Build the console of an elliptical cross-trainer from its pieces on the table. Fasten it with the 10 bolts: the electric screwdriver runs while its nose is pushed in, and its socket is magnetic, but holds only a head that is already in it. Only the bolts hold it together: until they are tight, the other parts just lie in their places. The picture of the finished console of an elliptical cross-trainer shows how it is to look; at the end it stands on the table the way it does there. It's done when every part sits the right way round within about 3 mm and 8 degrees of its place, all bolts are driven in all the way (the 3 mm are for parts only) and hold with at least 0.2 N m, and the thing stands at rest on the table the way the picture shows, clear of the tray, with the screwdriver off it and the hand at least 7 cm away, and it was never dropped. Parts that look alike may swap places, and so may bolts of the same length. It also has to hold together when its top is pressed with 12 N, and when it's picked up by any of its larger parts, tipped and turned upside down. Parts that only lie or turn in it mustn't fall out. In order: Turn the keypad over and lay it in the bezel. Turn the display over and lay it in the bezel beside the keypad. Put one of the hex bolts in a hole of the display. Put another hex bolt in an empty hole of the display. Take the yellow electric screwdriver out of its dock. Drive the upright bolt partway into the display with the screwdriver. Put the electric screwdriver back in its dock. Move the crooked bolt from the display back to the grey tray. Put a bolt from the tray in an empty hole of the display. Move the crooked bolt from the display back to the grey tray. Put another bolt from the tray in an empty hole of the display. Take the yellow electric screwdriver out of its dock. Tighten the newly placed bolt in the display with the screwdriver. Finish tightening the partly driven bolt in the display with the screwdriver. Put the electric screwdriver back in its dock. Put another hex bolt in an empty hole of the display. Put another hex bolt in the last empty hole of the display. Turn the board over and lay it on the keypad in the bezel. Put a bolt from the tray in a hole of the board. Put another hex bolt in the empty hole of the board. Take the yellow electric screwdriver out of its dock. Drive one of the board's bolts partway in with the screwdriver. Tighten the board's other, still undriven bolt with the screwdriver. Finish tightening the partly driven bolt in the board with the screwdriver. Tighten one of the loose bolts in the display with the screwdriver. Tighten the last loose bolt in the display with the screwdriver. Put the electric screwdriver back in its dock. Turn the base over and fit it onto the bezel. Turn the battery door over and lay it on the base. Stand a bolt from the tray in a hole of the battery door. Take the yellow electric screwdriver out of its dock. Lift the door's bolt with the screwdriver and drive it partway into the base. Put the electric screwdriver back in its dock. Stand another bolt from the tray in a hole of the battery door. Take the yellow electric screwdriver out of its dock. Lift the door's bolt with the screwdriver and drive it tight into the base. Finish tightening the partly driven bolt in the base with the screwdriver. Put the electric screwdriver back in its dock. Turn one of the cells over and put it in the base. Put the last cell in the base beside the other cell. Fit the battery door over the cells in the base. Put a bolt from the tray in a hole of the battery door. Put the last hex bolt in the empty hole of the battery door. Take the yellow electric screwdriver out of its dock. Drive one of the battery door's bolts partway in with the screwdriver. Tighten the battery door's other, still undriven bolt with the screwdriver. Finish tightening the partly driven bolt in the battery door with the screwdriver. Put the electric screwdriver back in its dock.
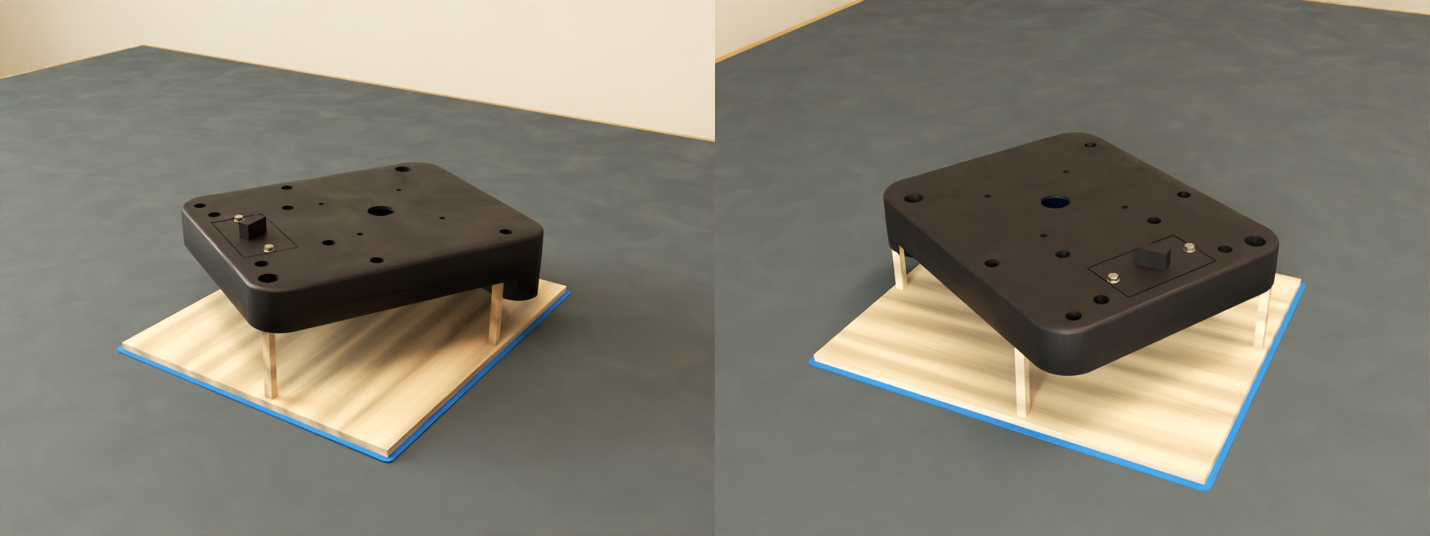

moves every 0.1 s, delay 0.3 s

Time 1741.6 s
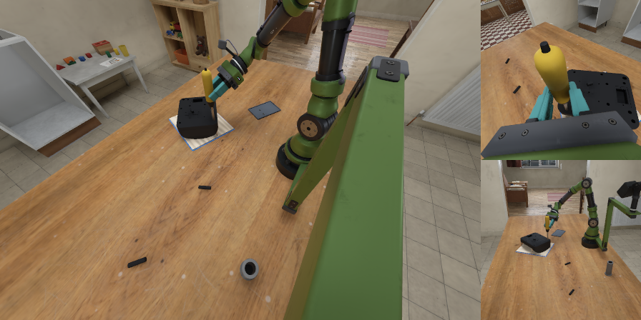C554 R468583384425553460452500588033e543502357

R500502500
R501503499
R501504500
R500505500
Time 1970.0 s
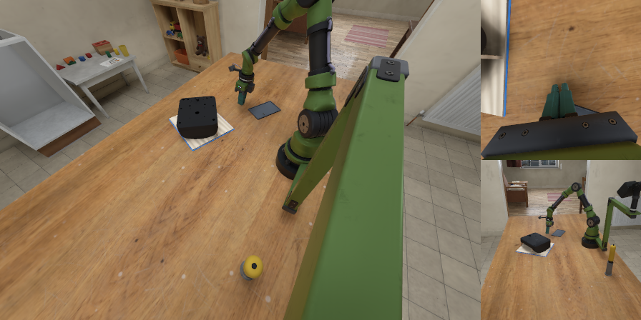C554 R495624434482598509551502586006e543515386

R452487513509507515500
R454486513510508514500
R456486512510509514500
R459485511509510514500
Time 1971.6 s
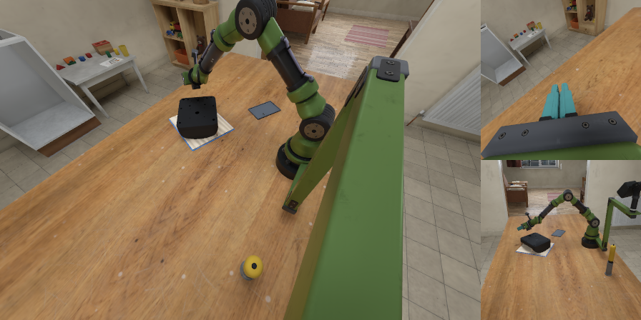C554 R433601447456548576589514543006e505523367

R507500475503518498500
R509501471502517496500
R511503466501516494500
R512506464500515493500
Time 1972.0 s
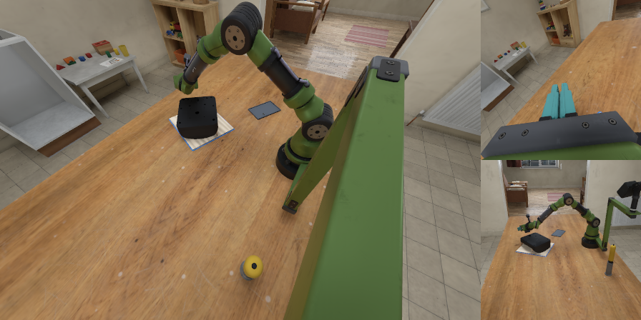C554 R432599440477540589597513519006e498527357

R510508471500512494500
R507510481500508496500
R504510490500504498500
R501509496
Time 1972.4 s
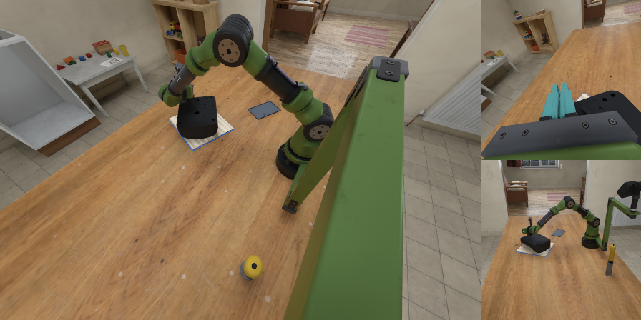C554 R437600426502539592600505496006e493530350

R500507500
R500505501
hold
hold
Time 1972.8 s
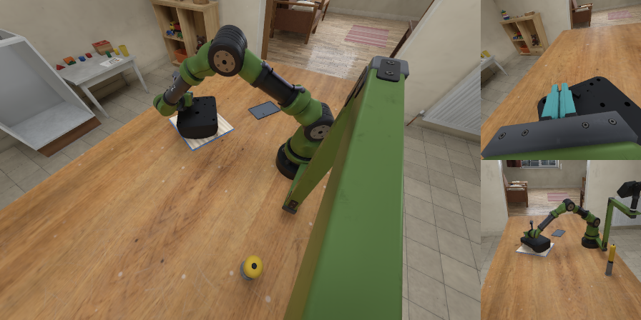C554 R439604420511539591599501488006e491534347

hold
hold
hold
hold
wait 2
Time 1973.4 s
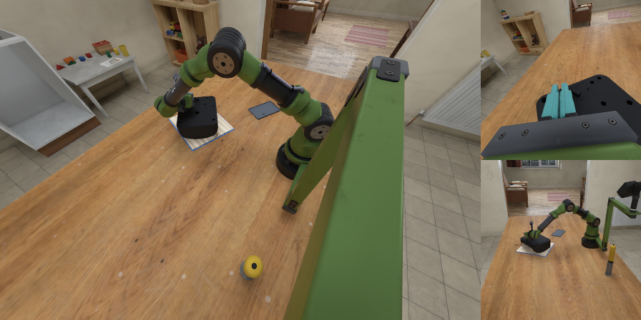C554 R439605420511539591599501488006e490534347

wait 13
R500500500499500501500
R500501500
hold
R501502500
R501502500
R500502500
R500502499
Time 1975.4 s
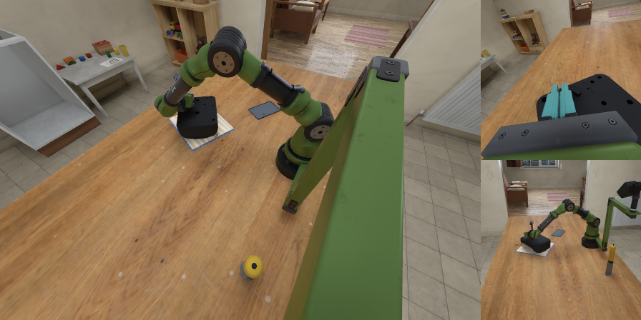C554 R439606420510540591599502488006e490534348

hold
hold
hold
hold
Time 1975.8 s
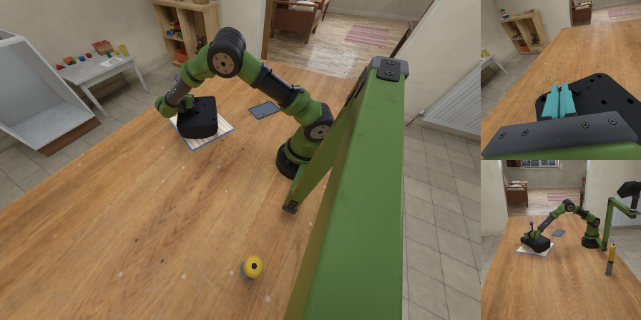C554 R439607420510540591599502488006e490535348

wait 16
R500501500
hold
R500502501
R501502500
hold
hold
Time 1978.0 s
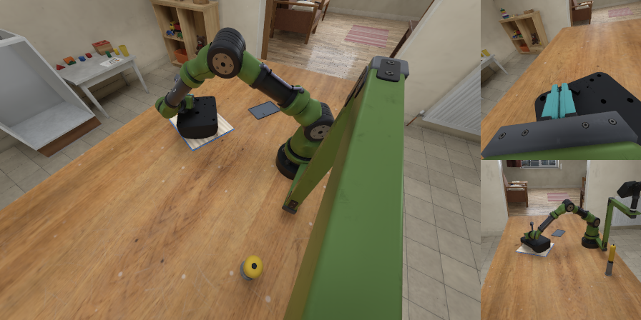C554 R439607420510540591599502488006e490535348

R500501501
hold
R499500500
hold
R500500499
R500501500
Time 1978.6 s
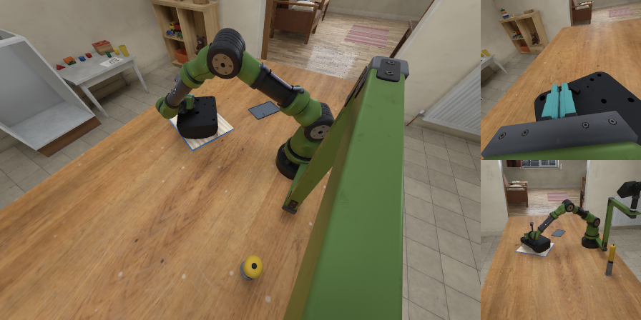C554 R439607420510540591599502488006e490535348

hold
hold
hold
hold
hold
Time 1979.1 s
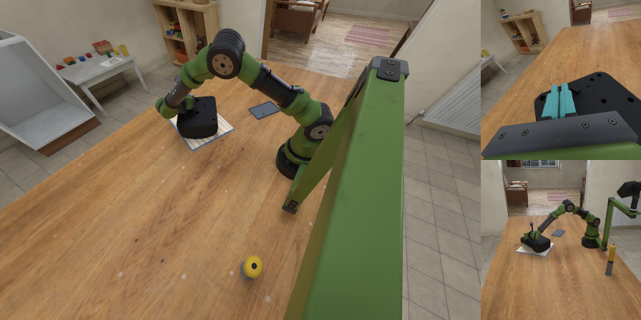C554 R439607420510540591599501488006e490535347

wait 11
R500500500
R500498500
hold
hold
R500501500
hold
R501501501
R501501501
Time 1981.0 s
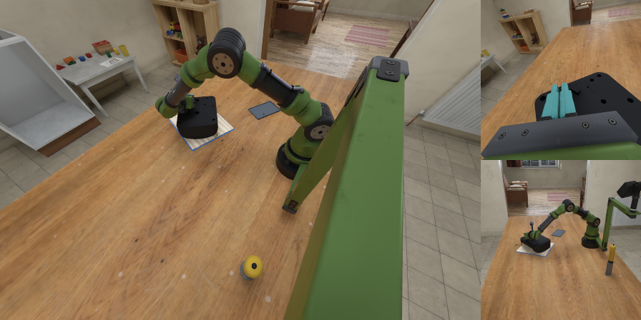C554 R439607420510540591599502488006e490535348

R500501501
hold
R500501500
R500501499
R501501499
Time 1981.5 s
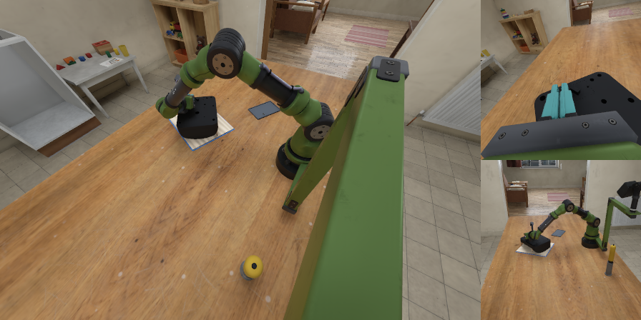C554 R439607420510540591599502488006e490535348

hold
hold
R501501500
hold
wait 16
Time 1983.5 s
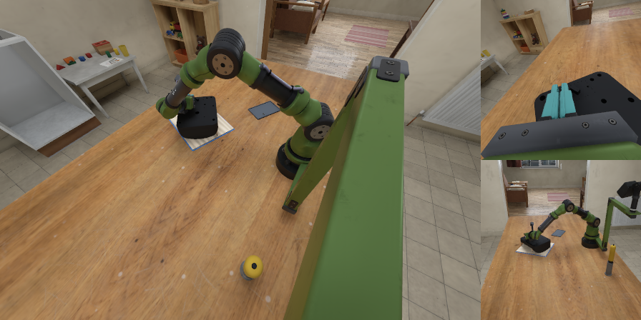C554 R439607420510540591599502488006e490535347

hold
hold
hold
R501501500500500500515
R501501500500500500505
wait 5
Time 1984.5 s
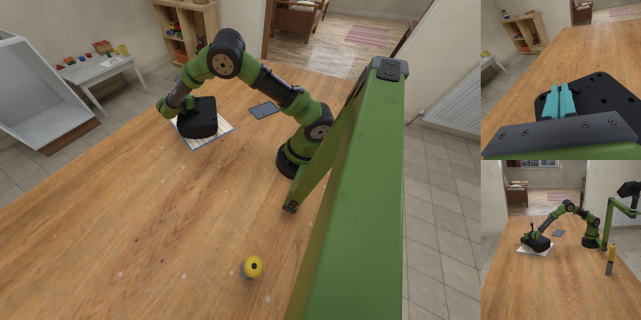C554 R439607420509540591599502489006e490535347

hold
hold
hold
R500499500
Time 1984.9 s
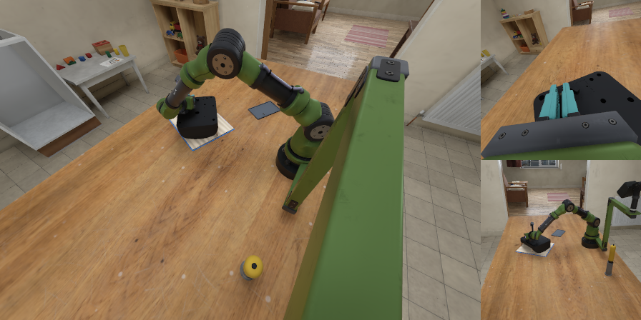C554 R440608420510540591599502488011e490535347

R500495500
R500491500500500499505
R500491500
R499492500500501500514
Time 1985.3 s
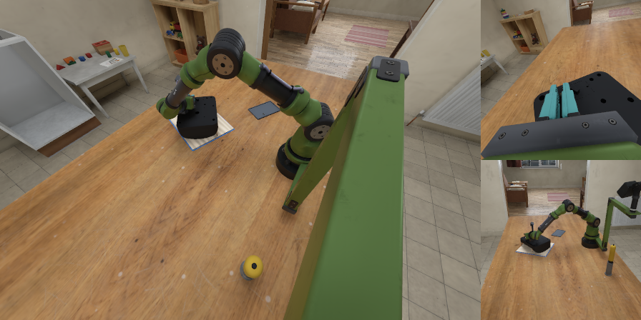C554 R440608420510540591599502488011e490535347

R500494500
R500496500
R500498500
hold
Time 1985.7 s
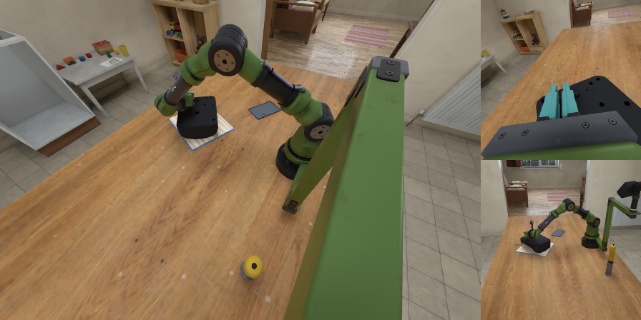C554 R439604420511540591599501488019e491533347

hold
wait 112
R501497501500499500500
R504492505500497500500
R508487512501495501500
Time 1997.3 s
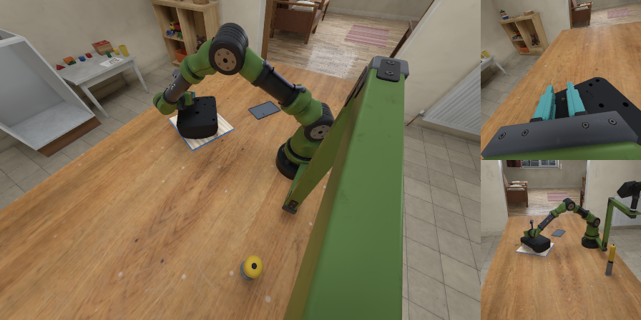C554 R439603420511540591599501488025e491533347

R511484519501492501500
R517484523500488500503
R523484526499485498500
R527487527498483497500
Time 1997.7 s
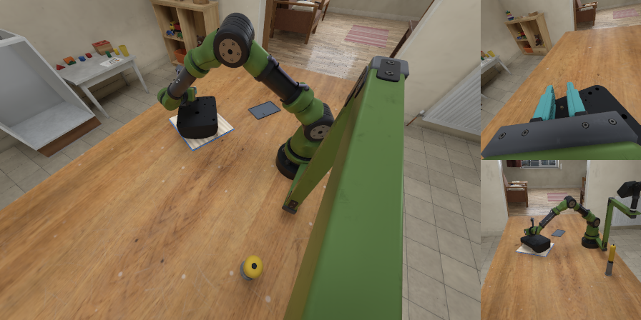C554 R442599424505539592600502494025e494529348

R528492525496483495500
R529496521494485493497
R530500518493486492500
R532503513492486492500
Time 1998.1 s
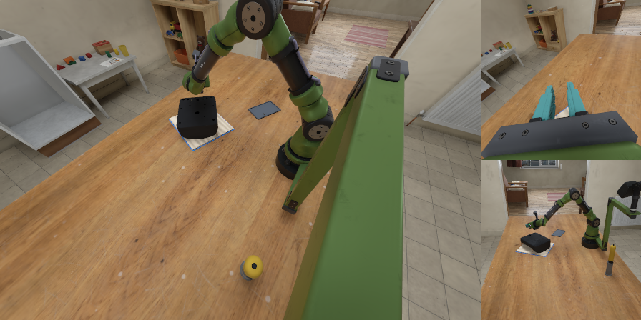C554 R452593435485541590599499517028e507517352

R534505509491488491500
R528505505492491492500
R514503502496495496500e506497497
hold
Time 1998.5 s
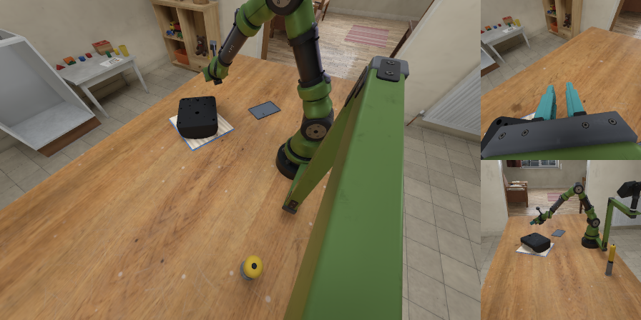C554 R466593442472553580592491538023e521509357

Re492502492
R500500501e490503490
R507502501497498498500
R523506502493495493500
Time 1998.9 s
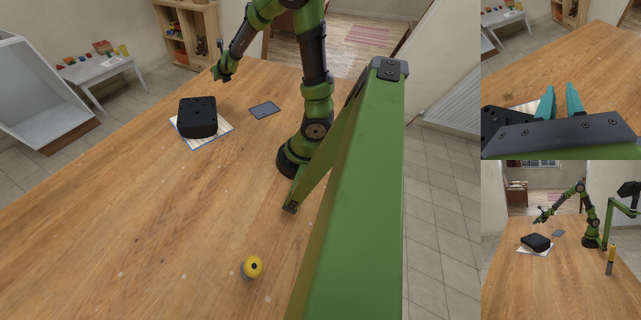C554 R472594443470559575589488545023e525507356

R534510501489493490500
R535511497487492490500e496500490
R535512493487493490500
R537516490486495490500
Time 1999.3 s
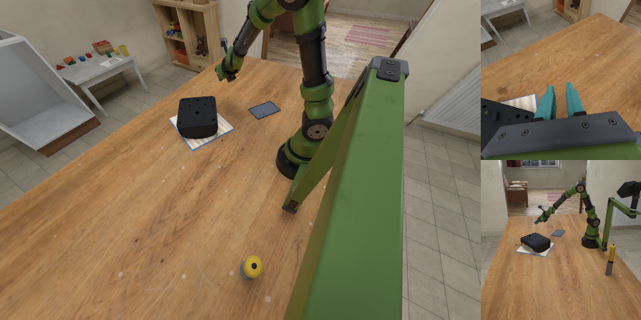C554 R478596444471567569585485550023e525507354

R534517488485495490500
R534517487485496490500
R532518485485497491500
R531520484485498491500
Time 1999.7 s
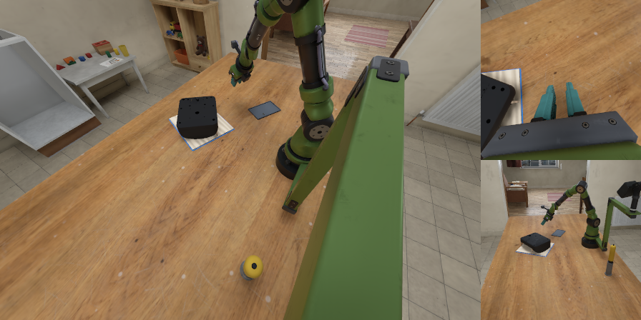C554 R494602440476583551577485561023e524507351

R530521483484498491500
R530521482484499491500
R531521480484500491500
R531521478484500492500
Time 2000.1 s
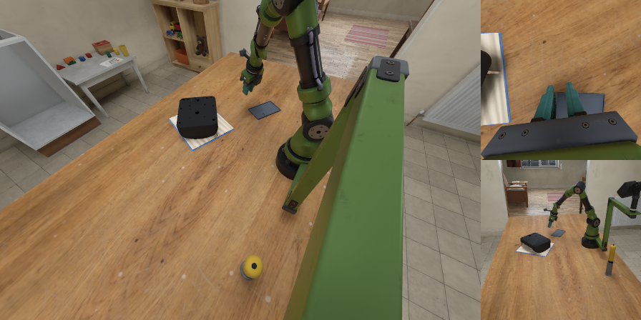C554 R508610433487595529572489568023e521508354

R526519479486500494500
R518517484490500495500
R511514490494500496500
R505510495497500498500
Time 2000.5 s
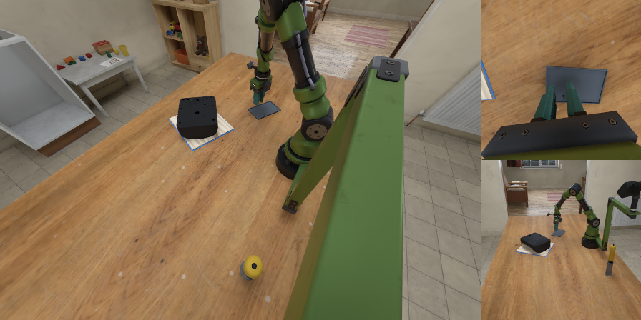C554 R521619425499600506571497570023e517512360

R501507498
R500506499499500500500
hold
R500501501
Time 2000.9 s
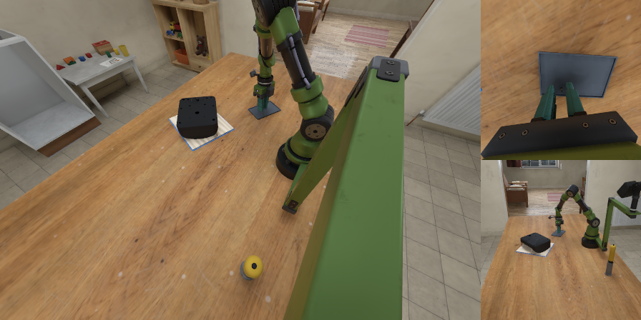C554 R525625421503600497571500570023e514515365

hold
R500500500
hold
hold
hold
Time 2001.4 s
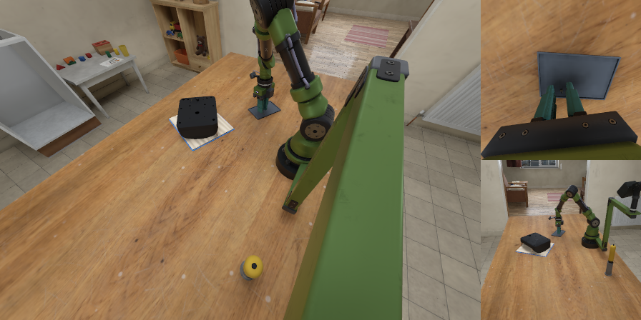C554 R525626421503600497571500570023e513516366

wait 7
R500500500500500500492
R500502500
R499504500500500500488
R500506500500499500500
R500507500
R500506500
R500505500
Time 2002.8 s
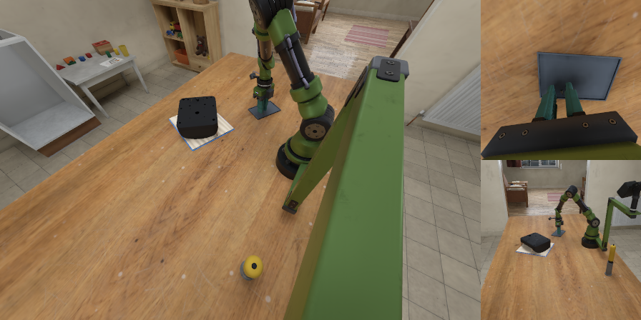C554 R525627421503600497571500570013e513517366

R500504500
R499503500
hold
hold
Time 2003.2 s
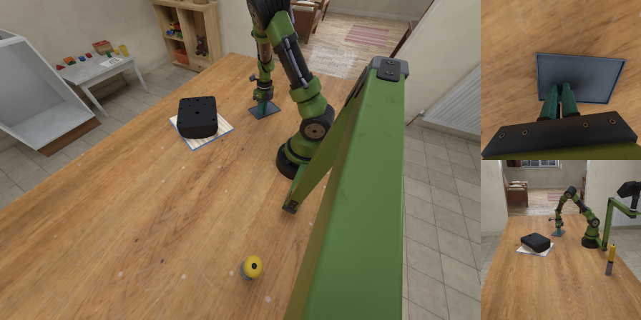C554 R525630421503600497570500571011e512518368

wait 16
R500500500501500499500
hold
hold
hold
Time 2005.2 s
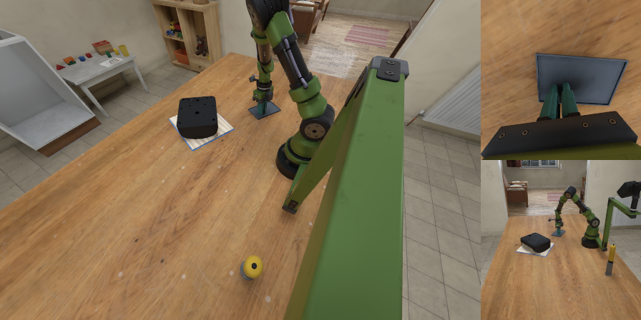C554 R525630421503600497570500571011e512518368

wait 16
R500501500
hold
hold
R500500501499500500500
hold
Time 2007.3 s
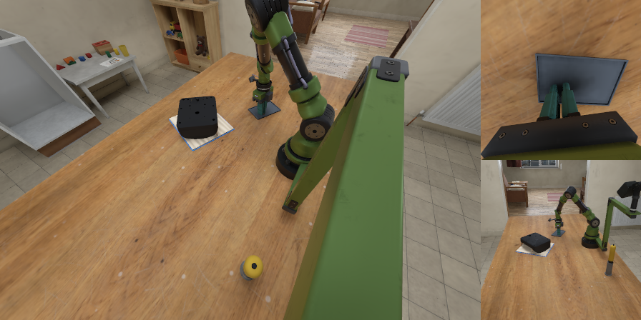C554 R525631421504600498570499571011e511518368

R500500500
hold
hold
hold
